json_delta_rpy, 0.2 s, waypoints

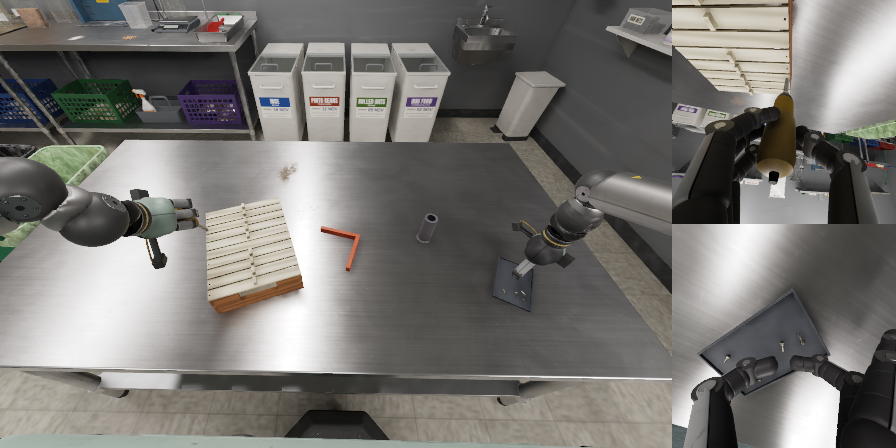R 536 -518 28, 0 0 -100, 56 -83 0, 12, tips 0 -16 129, 23 103 129, 0 14 130, -23 102 129. L 535 374 236, 68 12 -72, -23 97 -6, 30, tips 0 20 143, 23 -13 144, 0 -28 146, -23 -16 145. Base. Camera 132 1 679, 66 1 -75, 2 -100 0

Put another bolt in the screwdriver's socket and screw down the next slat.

{"right": {"position": {"x": 0.2, "y": 0.2, "z": 0.1}, "thumb": {"thumb_x": 0.0, "thumb_y": -0.6, "thumb_z": 0.3}, "index": {"index_x": 0.0, "index_y": 0.1, "index_z": 0.2}, "middle": {"middle_x": 0.0, "middle_y": 0.1, "middle_z": -0.1}, "ring": {"ring_x": 0.0, "ring_y": 0.3, "ring_z": -0.3}}, "left": {"position": {"x": 0.7, "y": 0.2, "z": -0.6}, "rotation": {"roll": -0.1, "pitch": 0.0, "yaw": 0.0}, "grip": 0.13, "thumb": {"thumb_x": 0.0, "thumb_y": -25.3, "thumb_z": -11.2}, "index": {"index_x": 0.0, "index_y": 4.0, "index_z": -1.7}, "middle": {"middle_x": 0.0, "middle_y": 28.5, "middle_z": -10.8}, "ring": {"ring_x": 0.0, "ring_y": 9.6, "ring_z": -3.8}}}
